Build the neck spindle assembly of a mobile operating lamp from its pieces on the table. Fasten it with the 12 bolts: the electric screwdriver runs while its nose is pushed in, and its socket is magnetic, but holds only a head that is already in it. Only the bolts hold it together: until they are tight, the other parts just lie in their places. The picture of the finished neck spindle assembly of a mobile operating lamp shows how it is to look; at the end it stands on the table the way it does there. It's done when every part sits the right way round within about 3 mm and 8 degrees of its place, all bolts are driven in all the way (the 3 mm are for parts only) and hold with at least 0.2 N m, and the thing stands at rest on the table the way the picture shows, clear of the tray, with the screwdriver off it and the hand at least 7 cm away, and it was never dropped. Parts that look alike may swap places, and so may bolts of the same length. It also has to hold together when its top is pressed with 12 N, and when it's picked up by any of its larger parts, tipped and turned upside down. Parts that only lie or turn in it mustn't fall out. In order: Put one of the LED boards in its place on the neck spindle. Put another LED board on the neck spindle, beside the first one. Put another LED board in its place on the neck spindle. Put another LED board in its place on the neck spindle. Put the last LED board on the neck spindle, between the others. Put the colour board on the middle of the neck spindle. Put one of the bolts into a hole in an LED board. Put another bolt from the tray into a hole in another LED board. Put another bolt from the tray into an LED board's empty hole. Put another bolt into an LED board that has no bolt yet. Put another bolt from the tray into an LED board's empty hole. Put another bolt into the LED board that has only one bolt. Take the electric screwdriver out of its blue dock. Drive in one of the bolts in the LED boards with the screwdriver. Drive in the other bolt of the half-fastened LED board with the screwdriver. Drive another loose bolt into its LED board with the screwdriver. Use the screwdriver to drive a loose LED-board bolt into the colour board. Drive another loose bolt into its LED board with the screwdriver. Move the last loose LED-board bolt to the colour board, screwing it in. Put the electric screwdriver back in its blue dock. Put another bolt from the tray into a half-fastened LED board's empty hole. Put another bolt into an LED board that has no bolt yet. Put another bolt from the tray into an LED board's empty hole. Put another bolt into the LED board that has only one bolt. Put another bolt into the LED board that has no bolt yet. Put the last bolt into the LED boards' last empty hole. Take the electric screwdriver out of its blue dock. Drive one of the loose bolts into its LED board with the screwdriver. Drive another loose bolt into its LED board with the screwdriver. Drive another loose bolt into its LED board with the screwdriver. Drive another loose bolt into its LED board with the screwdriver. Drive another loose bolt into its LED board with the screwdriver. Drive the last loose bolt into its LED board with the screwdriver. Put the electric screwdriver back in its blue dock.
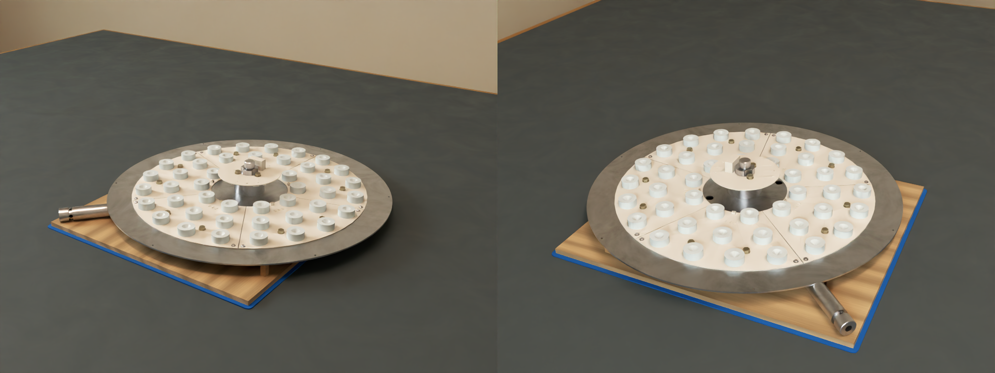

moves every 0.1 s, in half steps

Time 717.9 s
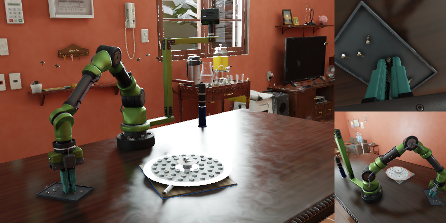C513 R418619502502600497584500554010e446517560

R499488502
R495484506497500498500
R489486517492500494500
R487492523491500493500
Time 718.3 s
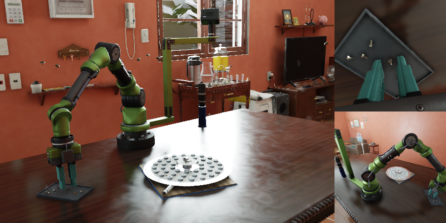C513 R416616504504600493584500554024e445514563

R488494521491500493500e492482519
R492496514494500495500
hold
R499500502
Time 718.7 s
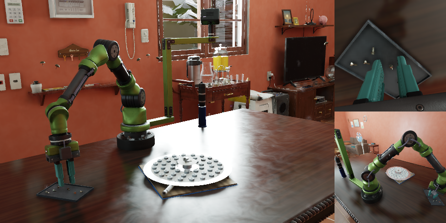C513 R415615507507599489584500554024e443512566

hold
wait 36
R500500500499500502486
R500500500499496502500
R498500499497492500500
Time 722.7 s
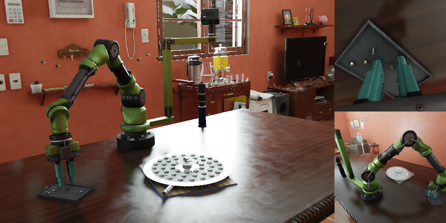C513 R415615506507599489583501555024e444512566

R497502500497492500500
R500506500499494502500
R500510500e509506492
R500512500500498500500
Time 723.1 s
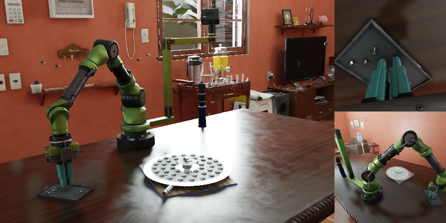C513 R415616506506599488581502559010e444512566

R500510500
R497510500
hold
R500504500
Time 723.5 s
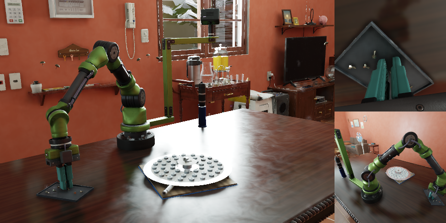C513 R415618506507599488580502560010e443513565

hold
R500502500
R500502500500500500490
hold
hold
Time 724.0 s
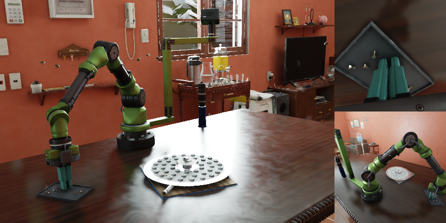C513 R415618506507599488580502560006e443513565

hold
hold
hold
hold
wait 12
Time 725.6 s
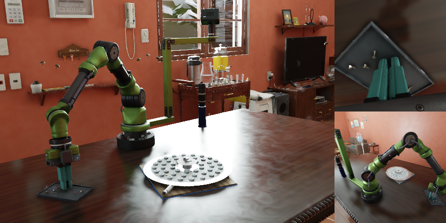C513 R415618506507599488580502560006e443513565

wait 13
R500500500
R502486501
R508468503503500502500
R524458511512502504500
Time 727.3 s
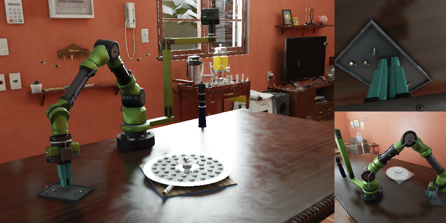C513 R415615507506599489580502560006e445512566

R545456520521504509500
R563462529527504514500
R572470534530506516500
R574476535533506516500e570500499
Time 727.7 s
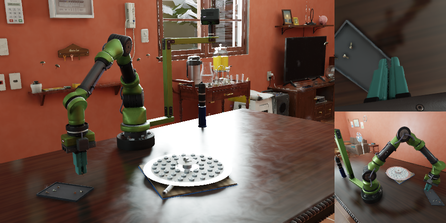C513 R428607513497600507582499557006e457508568

R572480534533506516500
R572484534533506516500
R573486537532504518500
R576488539532504518500
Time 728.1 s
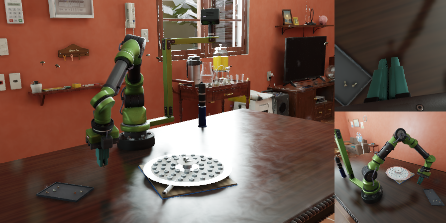C513 R444603520485594531585496553006e470509567

R576490542530506516500
R573494543530506516500
R572496541532504518500
R569496542532504518500
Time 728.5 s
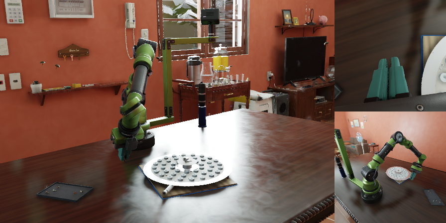C513 R460601530475581553587495548006e481514565

R567496540531504519500
R567498540531504519500
R569502542531504519500
R566506542529504518500
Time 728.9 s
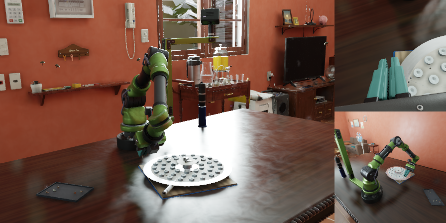C513 R475601539466563570589498545006e490522563

R563508539528504517500
R554512535526502515500
R545518530520502513500
R531522519514502508500
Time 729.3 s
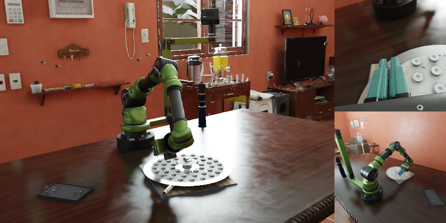C513 R487604546461544581590500543006e497531560

R517522508508502503500
R505514504
R502504501500500500500
hold
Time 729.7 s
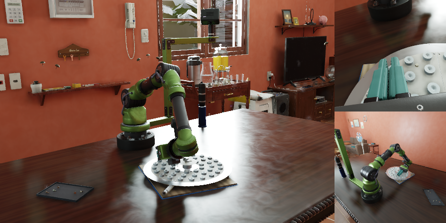C513 R489607548461541583590500543006e498535559

hold
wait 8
R500502500
R502504497
R504506495
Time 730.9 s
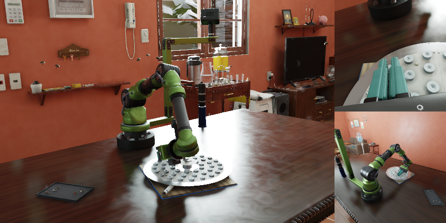C513 R490607547461541582590500543006e498535559

R502508497
R500508497
R498506499
R500506500
